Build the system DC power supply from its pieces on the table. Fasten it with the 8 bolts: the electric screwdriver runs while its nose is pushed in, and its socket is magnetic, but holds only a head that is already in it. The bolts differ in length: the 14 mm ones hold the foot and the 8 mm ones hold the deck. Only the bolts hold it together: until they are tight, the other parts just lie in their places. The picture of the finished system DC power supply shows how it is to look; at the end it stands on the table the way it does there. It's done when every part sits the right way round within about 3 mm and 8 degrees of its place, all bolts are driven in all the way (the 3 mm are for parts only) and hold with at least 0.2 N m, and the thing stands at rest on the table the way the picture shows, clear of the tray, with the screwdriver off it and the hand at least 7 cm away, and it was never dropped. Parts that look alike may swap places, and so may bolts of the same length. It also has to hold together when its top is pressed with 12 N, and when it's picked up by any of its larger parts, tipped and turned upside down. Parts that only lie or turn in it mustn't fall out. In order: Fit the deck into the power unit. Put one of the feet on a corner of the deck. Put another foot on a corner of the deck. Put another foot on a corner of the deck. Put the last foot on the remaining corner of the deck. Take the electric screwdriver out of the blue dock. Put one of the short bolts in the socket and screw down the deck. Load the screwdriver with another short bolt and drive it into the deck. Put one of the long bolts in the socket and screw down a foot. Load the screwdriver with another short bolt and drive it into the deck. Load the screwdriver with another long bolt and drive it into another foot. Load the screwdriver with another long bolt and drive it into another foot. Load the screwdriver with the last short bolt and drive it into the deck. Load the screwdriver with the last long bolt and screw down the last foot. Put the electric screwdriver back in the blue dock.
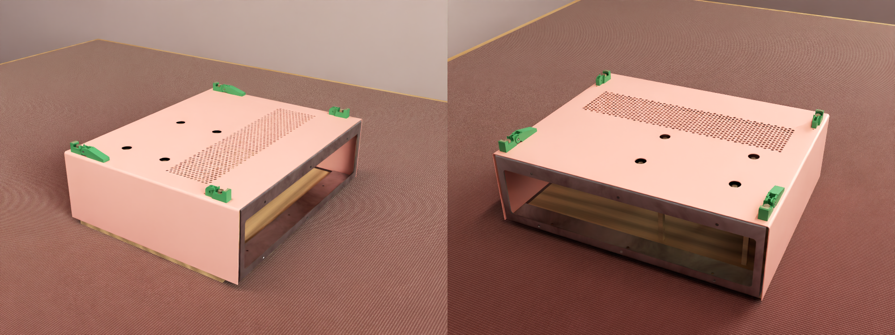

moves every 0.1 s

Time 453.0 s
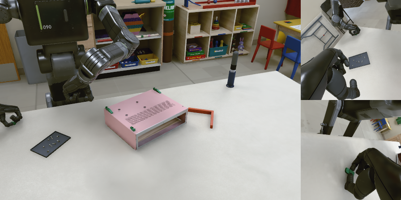C531 R332700515517598490551500586001t517534606i518558608m506543575r490541566l478539560e266615542 L432636468504599515597500477021t517478606i517428607m506456574r490459566l478461559e473599524

Rm500500497r500500497l501500497
Rt501503499i501497499m500500497
Rm500500497r500500497l501501497
Rm500500497r500500497
Rt500503499m500500497l500500498
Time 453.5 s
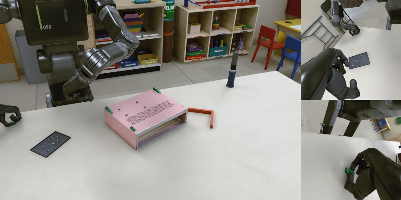C531 R332700514517598490551500586000t518535605i519557607m507543570r490541561l479540555e266615542 L432636468504599515597500477021t517478606i517428607m506456574r490459566l478461559e473599524

Ri500497499m500500497r500500497l500500498
Rm500500497l500500498
Rm500500497r500501498l500501498
hold
Rm500501498r499501499l500501499
Rr499501499
hold
